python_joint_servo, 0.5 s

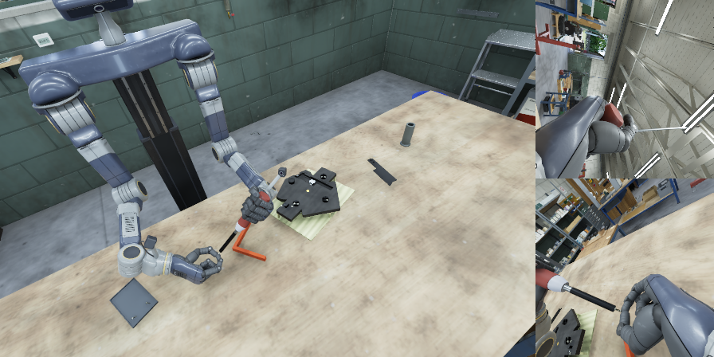R joints -12 24 20 67 57 -71 9, 550 -4 163, -21 93 -31, 96 13 -26, 0, tips 18 40 105, 20 50 108, 6 45 62, -10 43 56, -22 42 51. L joints -6 17 10 67 142 -57 -1, 576 107 371, 6 -59 81, -100 -2 6, 0, tips 36 -63 103, 20 -35 71, 5 -34 70, -9 -31 65, -22 -30 62. Torso joints 649. Base. Camera 1007 -14 829, -67 30 -68, 51 85 -12
right.servo_j([-0.211, 0.414, 0.342, 1.170, 0.995, -1.234, 0.161])
right.gripper.move(0.000)
right.move_thumb(0.018, 0.040, 0.105)
right.move_index(0.020, 0.050, 0.108)
right.move_middle(0.006, 0.045, 0.062)
right.move_ring(-0.010, 0.043, 0.056)
right.move_little(-0.022, 0.042, 0.051)
left.servo_j([-0.108, 0.298, 0.167, 1.167, 2.476, -0.989, -0.015])
left.gripper.move(0.000)
left.move_thumb(0.036, -0.063, 0.103)
left.move_index(0.020, -0.035, 0.071)
left.move_middle(0.005, -0.034, 0.070)
left.move_ring(-0.009, -0.031, 0.065)
left.move_little(-0.022, -0.030, 0.062)
torso.move(0.649)
base.move(0.000, 0.000, 0.000)

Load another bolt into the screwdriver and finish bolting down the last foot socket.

right.servo_j([-0.255, 0.343, 0.342, 1.252, 1.033, -1.109, 0.059])
right.move_thumb(0.018, 0.044, 0.104)
right.move_index(0.020, 0.047, 0.106)
right.move_little(-0.021, 0.041, 0.051)
left.servo_j([-0.112, 0.296, 0.165, 1.170, 2.480, -0.980, -0.007])
left.gripper.move(0.001)
left.move_thumb(0.034, -0.065, 0.101)
left.move_index(0.021, -0.044, 0.056)
left.move_middle(0.005, -0.047, 0.059)
left.move_ring(-0.010, -0.044, 0.054)
left.move_little(-0.021, -0.039, 0.046)
